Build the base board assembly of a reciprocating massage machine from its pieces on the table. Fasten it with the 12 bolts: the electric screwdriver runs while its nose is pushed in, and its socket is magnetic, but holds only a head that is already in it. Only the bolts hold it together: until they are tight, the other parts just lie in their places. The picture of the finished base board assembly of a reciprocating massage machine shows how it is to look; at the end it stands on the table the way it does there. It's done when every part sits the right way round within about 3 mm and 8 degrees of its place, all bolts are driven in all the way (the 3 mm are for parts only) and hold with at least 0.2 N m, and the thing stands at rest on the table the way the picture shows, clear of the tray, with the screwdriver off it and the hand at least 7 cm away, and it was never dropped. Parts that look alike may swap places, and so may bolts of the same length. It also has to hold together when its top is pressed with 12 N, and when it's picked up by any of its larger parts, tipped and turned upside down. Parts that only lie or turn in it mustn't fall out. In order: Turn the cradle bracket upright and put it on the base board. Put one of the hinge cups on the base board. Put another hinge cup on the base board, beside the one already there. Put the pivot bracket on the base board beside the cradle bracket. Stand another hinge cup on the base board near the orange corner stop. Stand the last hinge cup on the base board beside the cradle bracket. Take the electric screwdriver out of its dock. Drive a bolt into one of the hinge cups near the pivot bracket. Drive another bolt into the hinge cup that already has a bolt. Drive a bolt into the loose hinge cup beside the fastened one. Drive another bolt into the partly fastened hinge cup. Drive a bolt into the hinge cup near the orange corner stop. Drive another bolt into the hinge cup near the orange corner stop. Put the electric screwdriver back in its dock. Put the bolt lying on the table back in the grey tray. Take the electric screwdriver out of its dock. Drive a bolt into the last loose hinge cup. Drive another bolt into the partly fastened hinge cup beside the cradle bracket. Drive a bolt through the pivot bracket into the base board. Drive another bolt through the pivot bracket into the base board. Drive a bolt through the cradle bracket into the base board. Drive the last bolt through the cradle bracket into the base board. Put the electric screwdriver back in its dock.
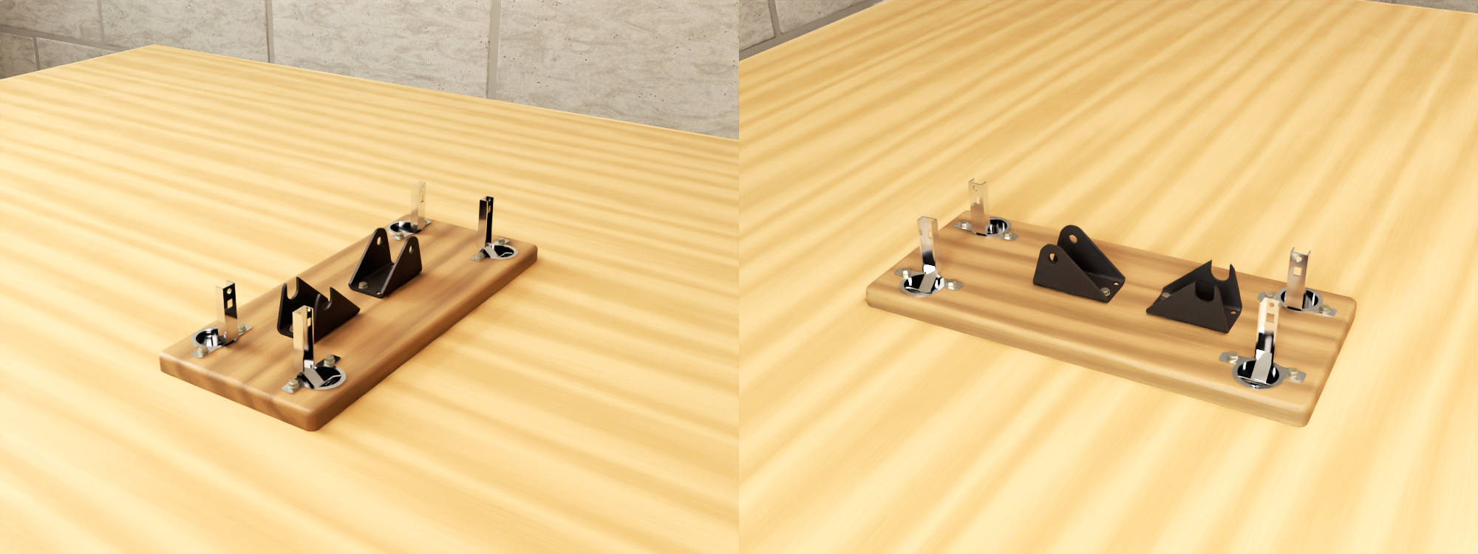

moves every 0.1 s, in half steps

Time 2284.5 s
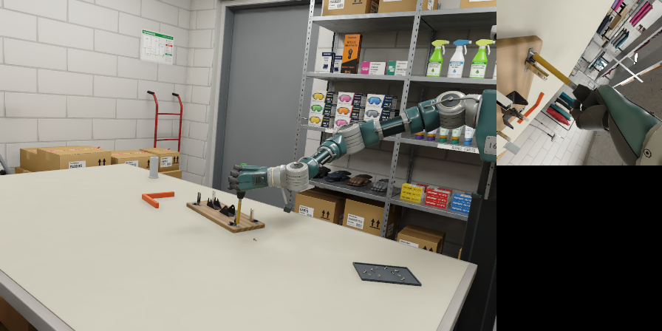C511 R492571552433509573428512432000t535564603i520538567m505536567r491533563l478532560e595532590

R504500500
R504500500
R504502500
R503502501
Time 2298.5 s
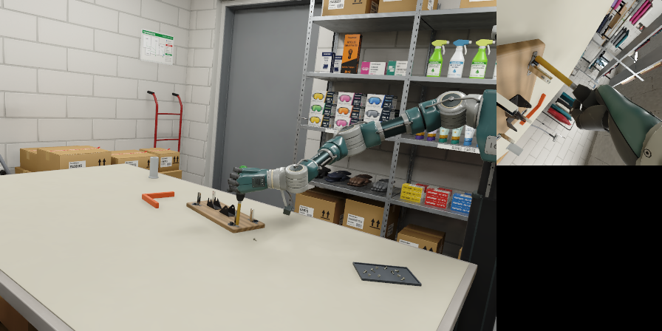C511 R492574553433511573427510432000t535564603i520538567m506536567r491533563l478531560e595534589

hold
R506512499
hold
Rm499508493
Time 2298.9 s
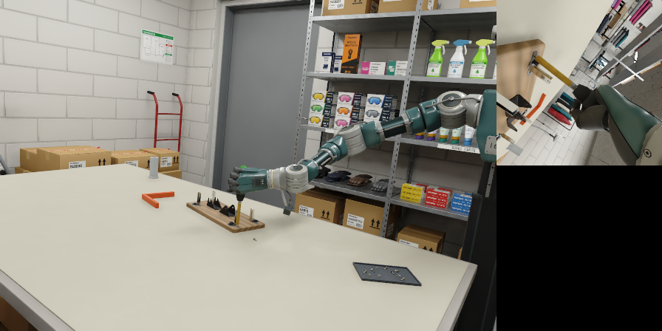C511 R492574553433511573427510432000t535564603i520538567m506536567r491533563l478531560e595534589

hold
hold
R502498499500500500500
Ri501508488
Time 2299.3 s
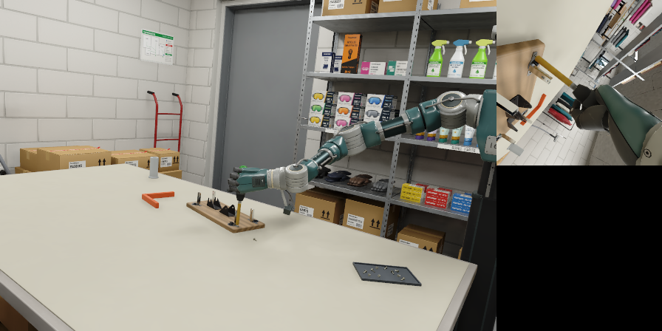C511 R492573553433512574427510432000t535564603i520538567m505536567r491533563l478531560e595534589

hold
Rm500508493
hold
hold
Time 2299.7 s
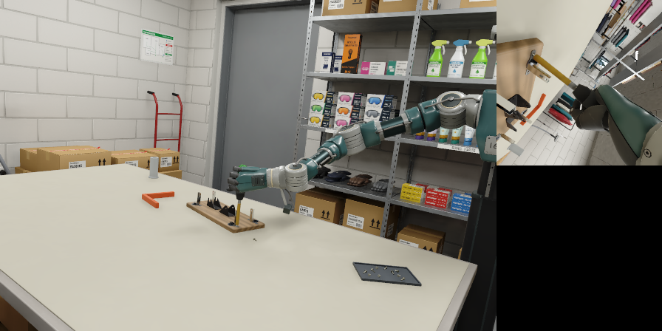C511 R492573553433512574427510432000t535564603i520538567m505536567r491533563l478531560e595533590

hold
hold
hold
hold
Ri500509489
hold
Rl500509489
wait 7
Rm501508493r500511491
hold
Rl500508488
Rm500508493
Rr499511491
hold
Ri501508489
hold
Rr498511491
R504500500m499508493
R504498500
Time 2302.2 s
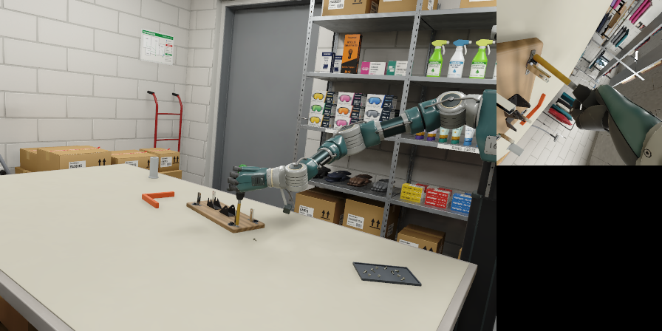C511 R492573553433512573427510432000t535564603i520538567m506536567r491533563l478531560e595533590

R506494498
R506492498
hold
R503490501
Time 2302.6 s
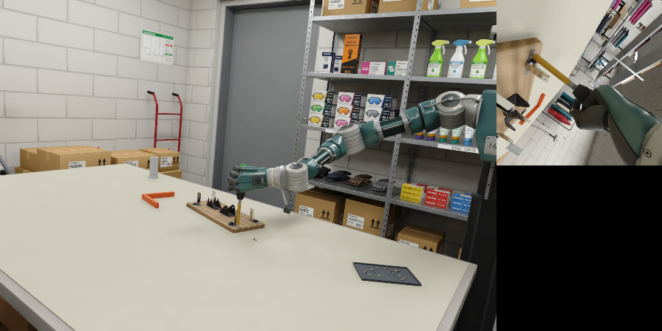C511 R492572553433511573427510432000t535564603i520538567m505536567r491533563l478531560e595533590

hold
Rm500508493
hold
hold
hold
hold
Rl501509488
hold
hold
hold
hold
hold
Rr499511491
hold
Rl500508488
hold
hold
hold
hold
hold
Ri500509489
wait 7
Ri501509489
R504498500
hold
R505498502
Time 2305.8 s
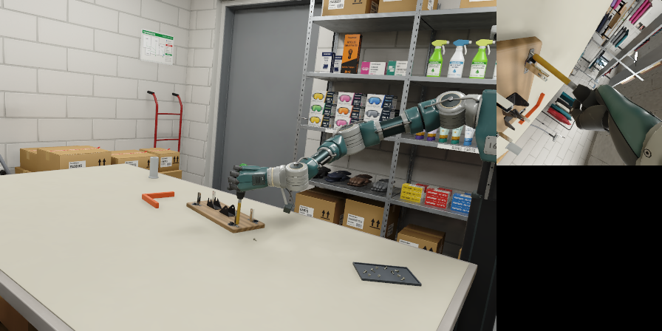C511 R492572553433511574427510432000t535564603i520538567m505536567r491533563l478532560e595533590

hold
R503498503
R503500501
R504502500
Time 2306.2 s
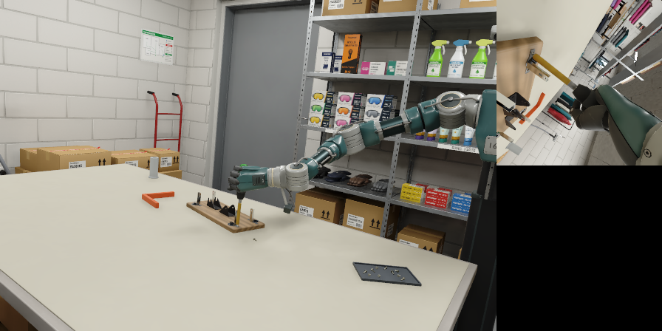C511 R492572553433511574427510432000t535564603i520538567m505536567r491533563l478532560e595533590

R505502502
R503504503
R503506501
R503508501
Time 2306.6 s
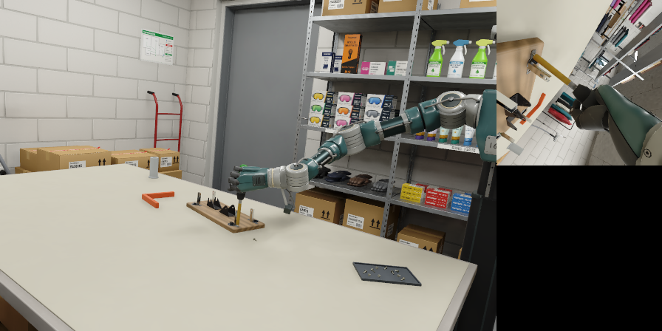C511 R492573553433511574427510432000t535564603i520538567m505536567r491533563l478531560e595533590

hold
hold
R504506500
R504508500
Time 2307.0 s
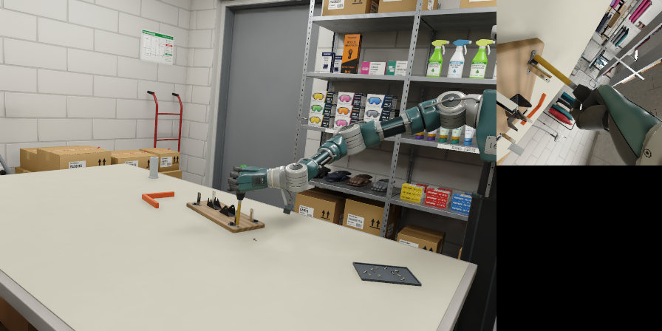C511 R492573553433512574427509432000t535564603i520538567m505536567r491533563l478531560e595533590

hold
hold
hold
hold
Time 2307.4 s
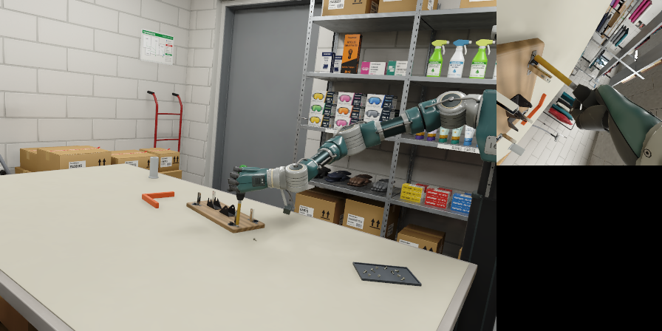C511 R492573554433512574427509432000t535564603i520538567m505536567r491533563l478531560e595534590

hold
R504508498
hold
hold
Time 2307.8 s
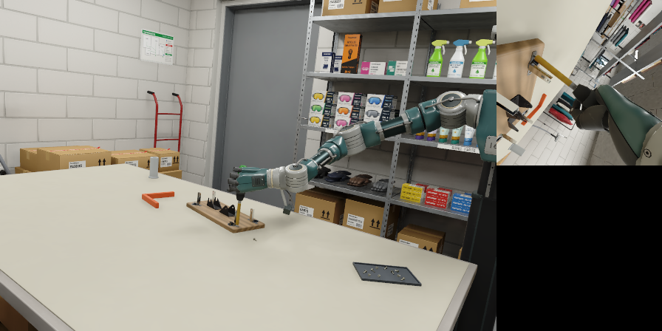C511 R492574553433512574427509432000t535564603i520538567m505536567r491533563l478531560e595534590

hold
hold
R506508499
hold
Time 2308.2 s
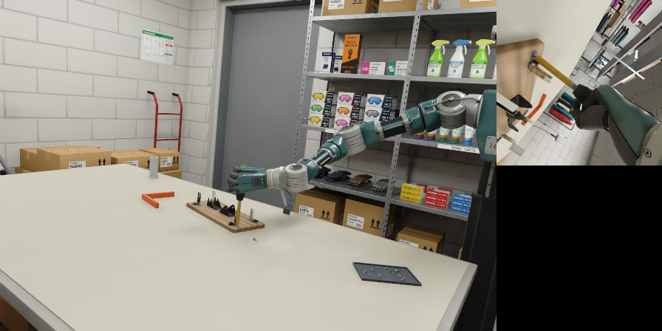C511 R492574553433513574427509432000t535564603i520538567m505536567r491533563l478531560e595534590

hold
Rm501508493
R506510498
hold
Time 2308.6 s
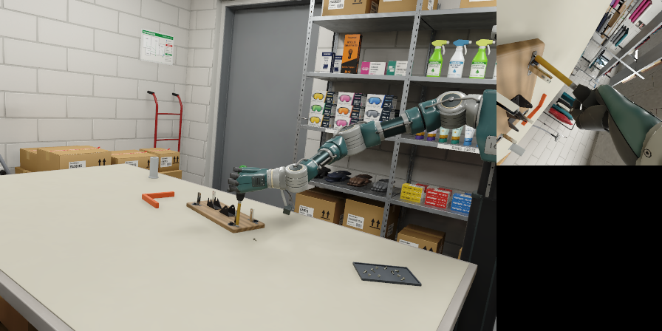C511 R492574553433512574427509432000t535564603i520538567m506536567r491533563l478531560e595534590

Rm500508493
hold
hold
R504510500
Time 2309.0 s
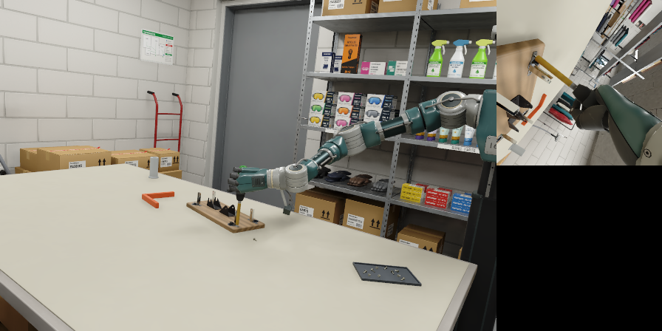C511 R492574553433513574427509432000t535564603i520538567m506536567r491533563l478531560e595534590

hold
R506510499
Rm499508493
hold
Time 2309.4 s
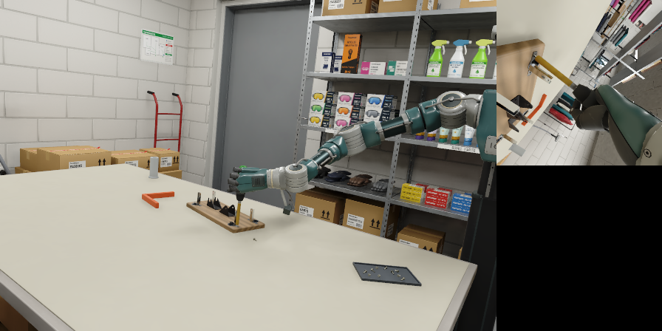C511 R492574554433513574427509432000t535564603i520538567m506536567r491533563l478531560e595534590

Rr499511492
hold
hold
hold
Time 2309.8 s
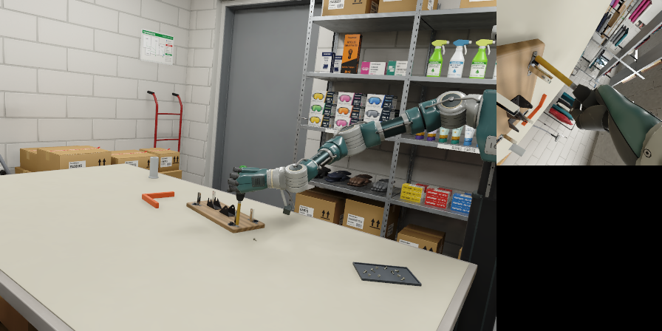C511 R492574554433513574427509432000t535564603i520538567m505536567r491533563l478531560e595534590

hold
hold
Rm500508493
hold
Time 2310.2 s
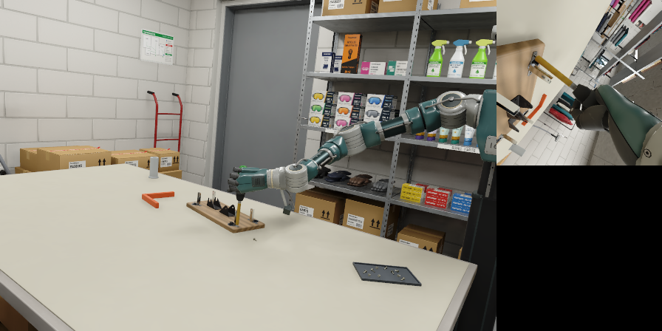C511 R492574554433513574427509432000t535564603i520538567m505536567r491533563l478531560e595534590

hold
Rr499510491
hold
hold
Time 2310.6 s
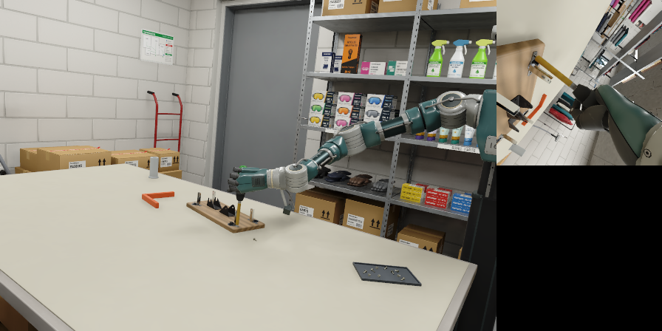C511 R492574554433513574427509432000t535564603i520538567m505536567r491533563l478531560e595534590

hold
Ri501508488
hold
hold
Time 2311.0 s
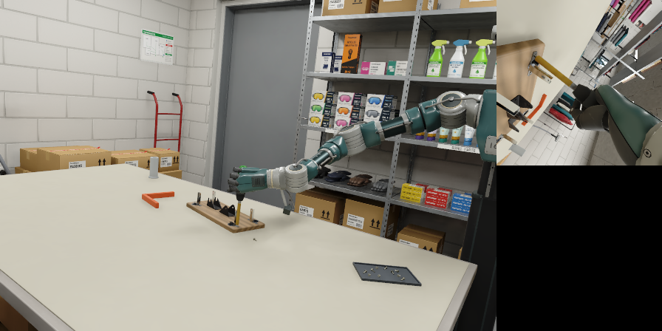C511 R492574554433513574427509432000t535564603i520538567m505536567r491533563l478531560e595534590

hold
hold
hold
hold
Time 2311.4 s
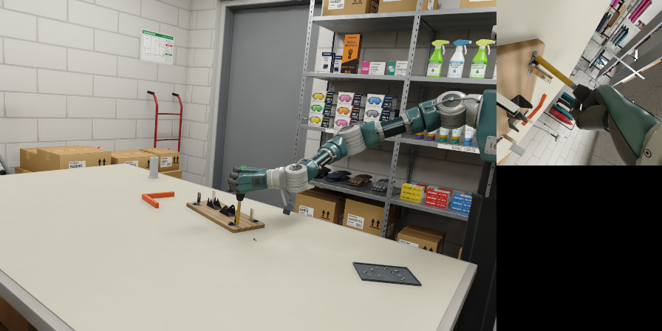C511 R492574554433513574427509432000t535564603i520538567m505536567r491533563l478531560e595534590

hold
hold
hold
hold
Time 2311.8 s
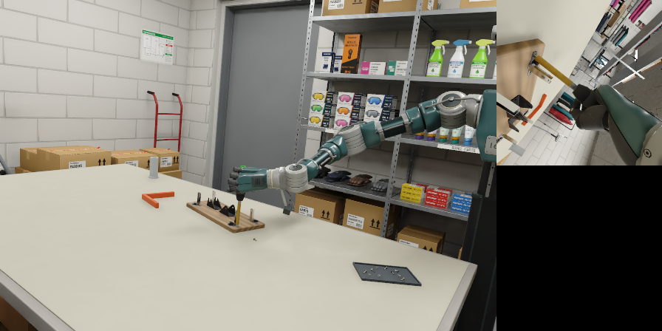C511 R492574554433513574427509432000t535564603i520538567m505536567r491533563l478531560e595534590

hold
Ri500509489
hold
hold
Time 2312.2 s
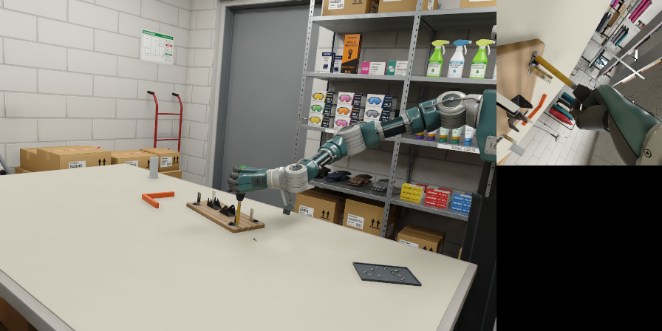C511 R492574554433513574427509432000t535564603i520538567m505536567r491533563l478531560e595534590

hold
hold
hold
Rm501508493
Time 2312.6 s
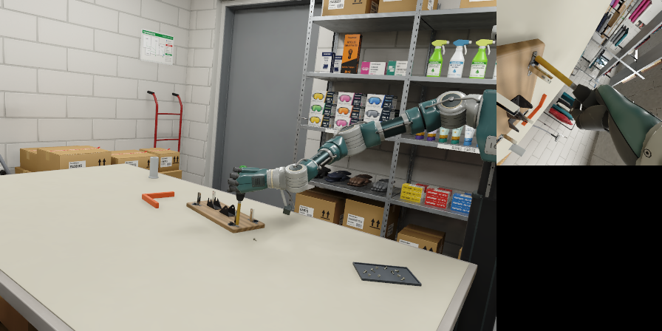C511 R492574554433513574427509432000t535564603i520538567m505536567r491533563l478531560e595534590

R506508498
R506504499
R506498499
R506496499m500508493
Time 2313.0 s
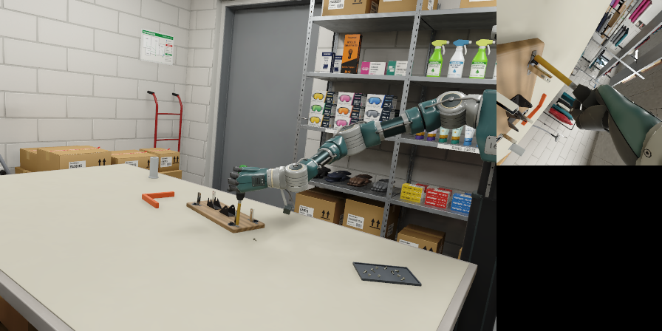C511 R492574554433513574427509432000t535564603i520538567m506536567r491533563l478531560e595533590

R504494498
R504490498
R504490500
Rm499508493
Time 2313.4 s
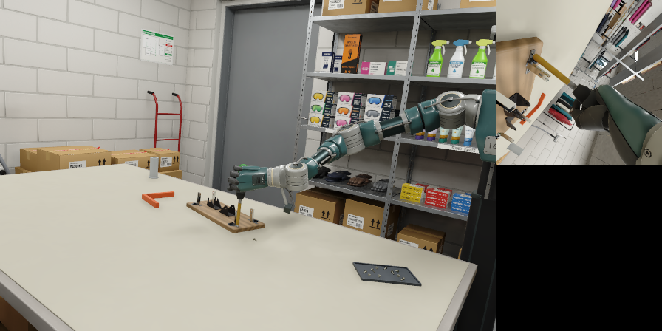C511 R492572553433512573427510432000t535564603i520538567m506536567r491533563l478531560e595533591

R504494500
R504496498i501508488
hold
hold
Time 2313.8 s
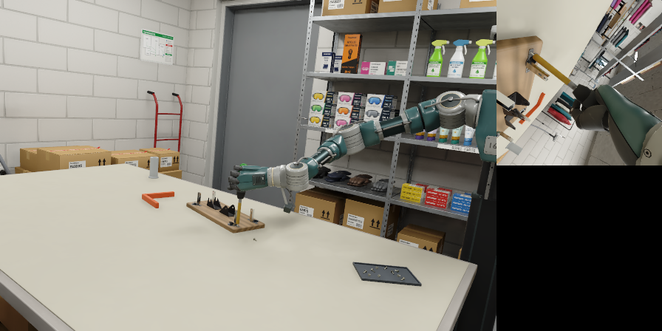C511 R492572553433511574427510432000t535564603i520538567m505536567r491533563l478531560e595533591

hold
hold
hold
hold
hold
hold
hold
Ri501509489
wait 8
Ri500509489
hold
hold
hold
hold
Rm500508493
hold
hold
hold
hold
hold
R504496498l500509489
hold
R504498498
R502500499
R503502501i501509489
R503502501
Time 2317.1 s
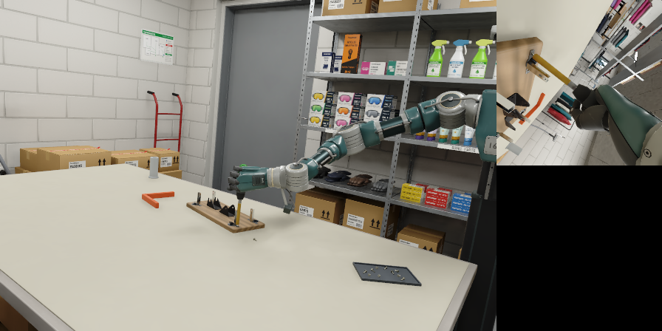C511 R492573553433511574427510432000t535564603i520538567m505536567r491533563l478532560e595533590

R503504503
R503506503
R503508501
hold
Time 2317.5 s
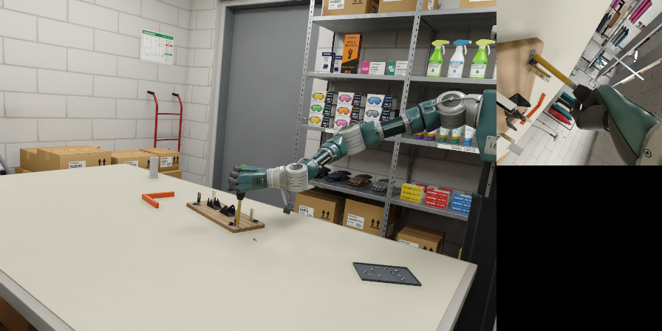C511 R492573553433512574427510432000t535564603i520538567m505536567r491533563l478532560e595534590

R504506498
hold
hold
R506506499
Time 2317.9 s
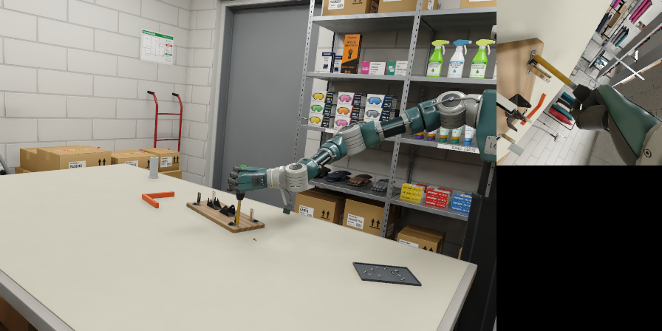C511 R492573553433512574427509432000t535564603i520538567m505536567r491533563l478532560e595534590

hold
hold
R504508498l501508488
hold
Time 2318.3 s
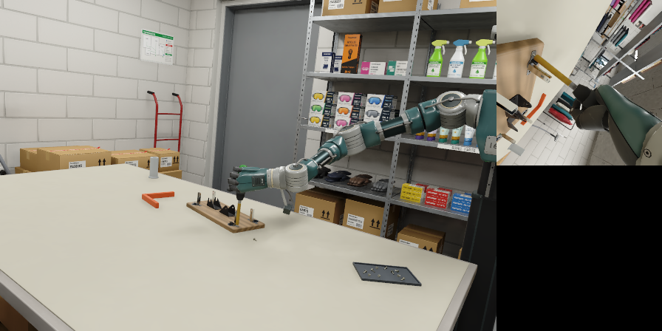C511 R492573553433512574427509432000t535564603i520538567m505536567r491533563l478532560e595534590

Rm500508494
hold
hold
R506508499l500508488
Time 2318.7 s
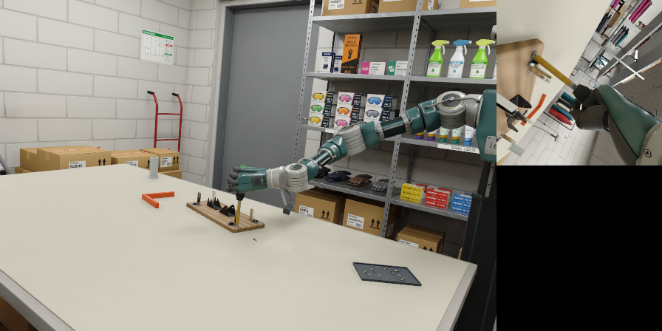C511 R492574553433512574427509432000t535564603i520538567m506537568r491533563l478532560e595534590

Rm500508493
hold
R506508498r498511492
hold
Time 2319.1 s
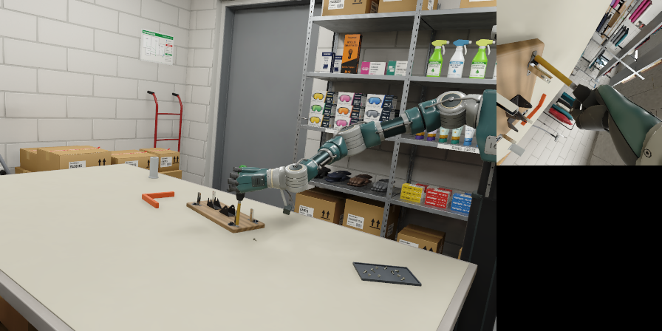C511 R492574553433512574427509432000t535564603i520538567m506537567r491533563l478531560e595534590

hold
hold
R504508500i501508488
hold
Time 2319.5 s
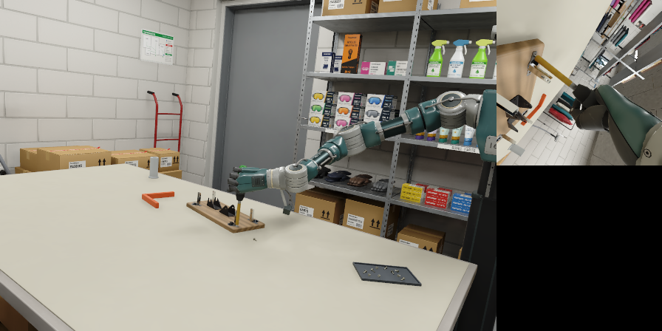C511 R492574553433512574427509432000t535564603i520538567m506537567r490533563l478531560e595534589

R506510499r499511491
hold
R506510498
hold
